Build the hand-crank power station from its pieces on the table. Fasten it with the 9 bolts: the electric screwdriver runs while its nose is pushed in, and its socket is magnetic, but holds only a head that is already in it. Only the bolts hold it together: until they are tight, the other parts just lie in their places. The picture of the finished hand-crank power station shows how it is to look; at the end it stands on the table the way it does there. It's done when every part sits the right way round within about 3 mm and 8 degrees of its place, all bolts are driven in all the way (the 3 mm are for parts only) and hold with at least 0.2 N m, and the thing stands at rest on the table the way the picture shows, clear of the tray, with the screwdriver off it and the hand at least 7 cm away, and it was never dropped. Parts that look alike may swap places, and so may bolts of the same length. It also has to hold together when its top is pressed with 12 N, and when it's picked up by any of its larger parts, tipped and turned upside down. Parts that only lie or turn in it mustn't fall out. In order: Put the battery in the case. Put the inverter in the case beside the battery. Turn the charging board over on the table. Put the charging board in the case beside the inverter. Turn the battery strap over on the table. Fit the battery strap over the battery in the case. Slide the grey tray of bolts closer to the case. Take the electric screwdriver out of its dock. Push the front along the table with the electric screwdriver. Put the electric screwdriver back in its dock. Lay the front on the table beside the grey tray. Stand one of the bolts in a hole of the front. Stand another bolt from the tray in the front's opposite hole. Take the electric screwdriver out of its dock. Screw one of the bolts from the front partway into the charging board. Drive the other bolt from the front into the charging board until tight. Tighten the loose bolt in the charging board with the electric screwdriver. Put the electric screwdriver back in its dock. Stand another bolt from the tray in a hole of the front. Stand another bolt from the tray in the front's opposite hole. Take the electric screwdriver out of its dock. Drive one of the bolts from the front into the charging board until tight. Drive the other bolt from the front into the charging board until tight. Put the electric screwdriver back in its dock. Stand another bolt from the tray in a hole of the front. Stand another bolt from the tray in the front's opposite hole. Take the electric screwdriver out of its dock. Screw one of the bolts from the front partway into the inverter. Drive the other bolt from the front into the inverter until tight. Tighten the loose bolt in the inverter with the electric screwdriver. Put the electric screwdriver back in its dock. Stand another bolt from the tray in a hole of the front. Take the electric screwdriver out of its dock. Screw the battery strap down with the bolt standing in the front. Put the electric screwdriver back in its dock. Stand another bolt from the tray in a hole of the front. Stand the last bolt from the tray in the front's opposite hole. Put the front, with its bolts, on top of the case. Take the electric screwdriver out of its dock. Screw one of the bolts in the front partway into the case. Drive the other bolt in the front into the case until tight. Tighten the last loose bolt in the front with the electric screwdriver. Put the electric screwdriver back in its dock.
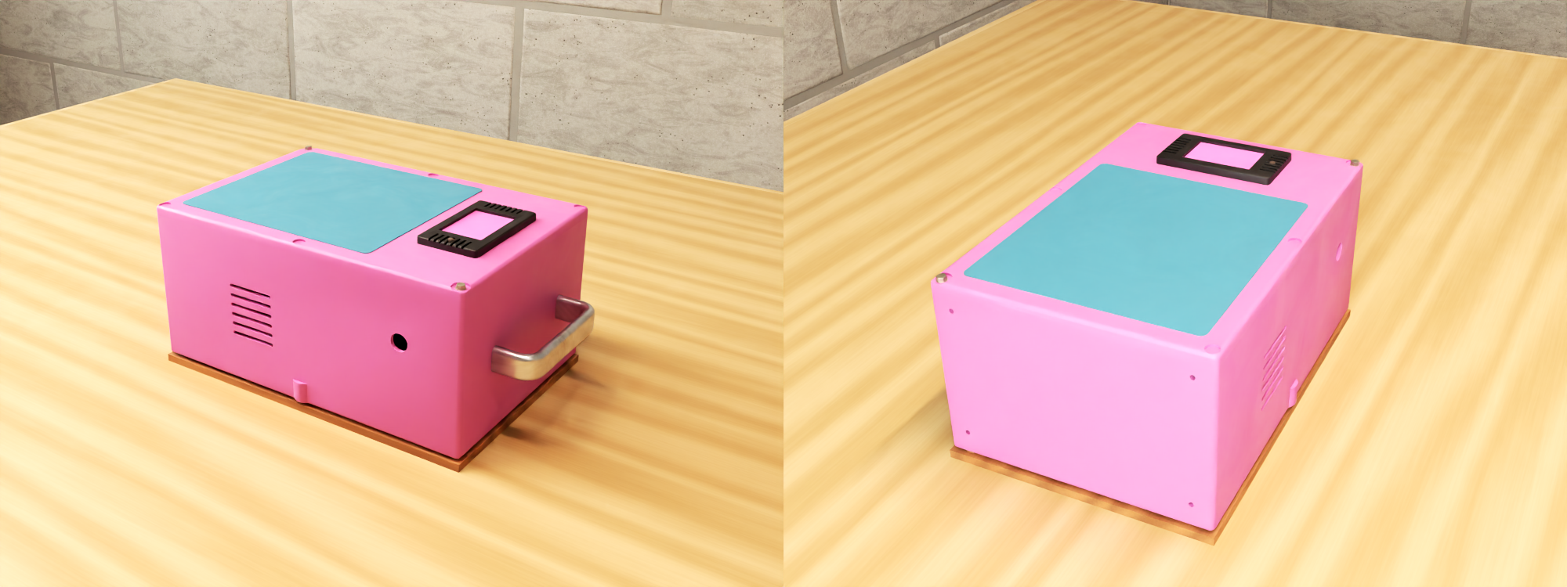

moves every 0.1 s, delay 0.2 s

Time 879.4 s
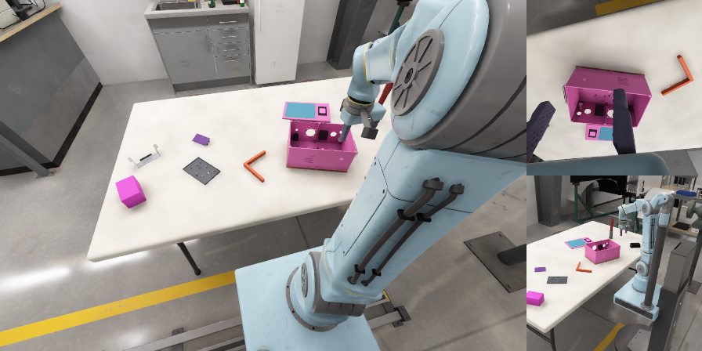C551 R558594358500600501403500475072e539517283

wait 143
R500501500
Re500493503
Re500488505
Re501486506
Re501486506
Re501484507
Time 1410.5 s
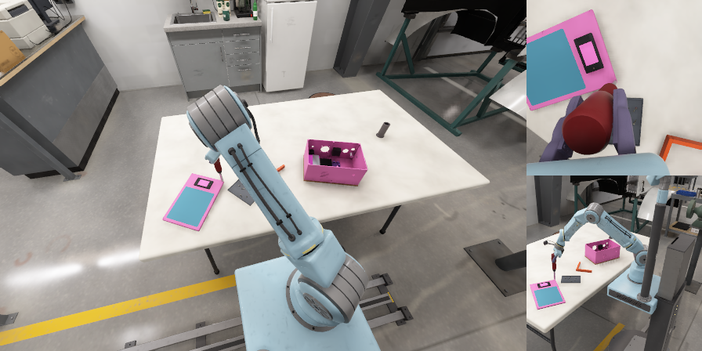C551 R448654400461589523542495591034e479556327

R501488499
R502489498
R505491497
R505494497
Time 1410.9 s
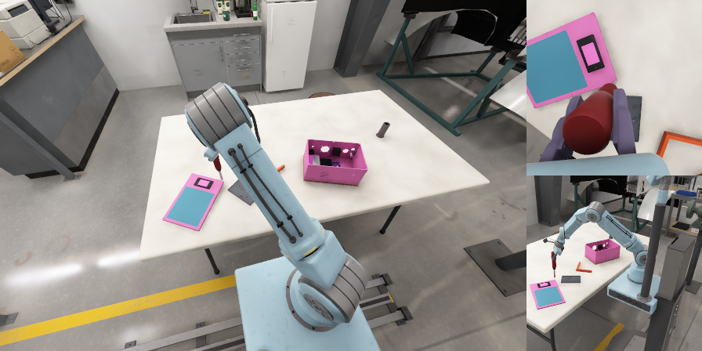C551 R448649400461589523542494591034e480553325

hold
hold
hold
hold
hold
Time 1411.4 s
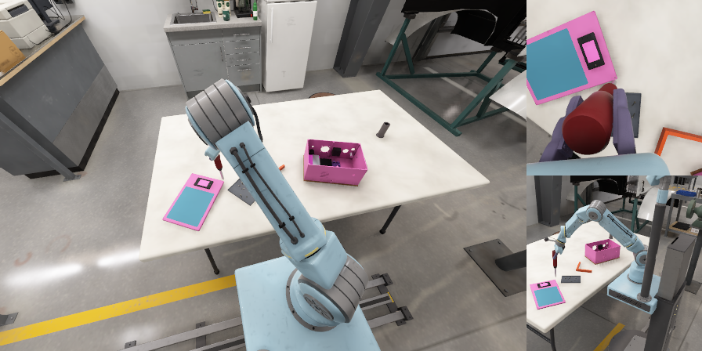C551 R449648399461589523542494591034e481552324

hold
hold
hold
hold
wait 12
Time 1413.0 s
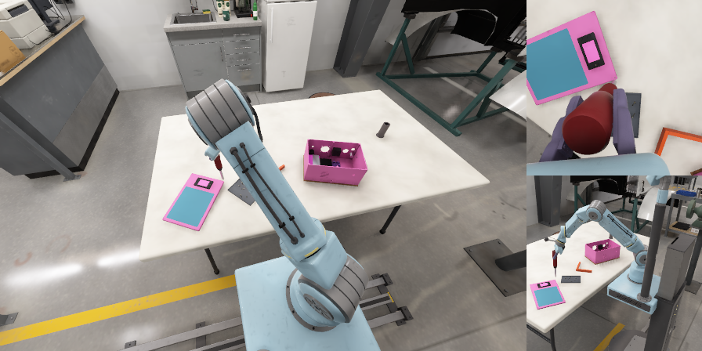C551 R449648399461589523542494591034e481552324

hold
hold
hold
hold
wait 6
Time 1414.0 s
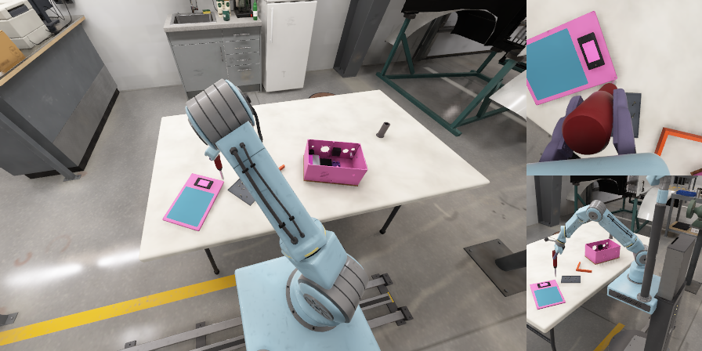C551 R449648399461589523542494591034e481552324

hold
hold
hold
hold
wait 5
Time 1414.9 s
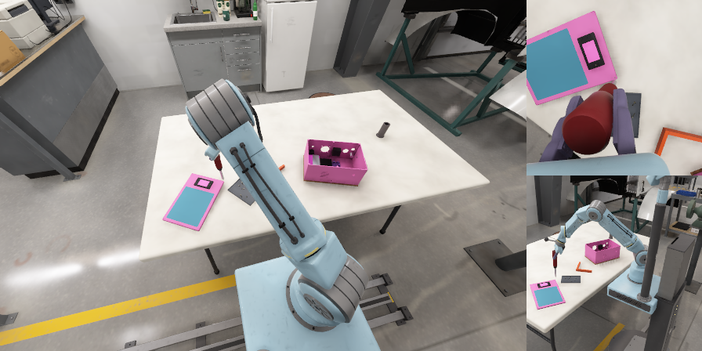C551 R449648399461589523542494591034e481552324

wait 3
R500498500
R500489500
R500476500
R502461500
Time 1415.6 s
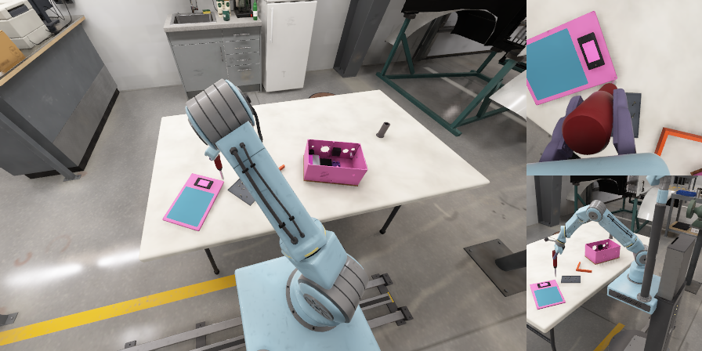C551 R449648399461589523542495591034e481551324

R504452500500501500500
R512449500499503500500
R522452501499505500500
R536461503499508500500
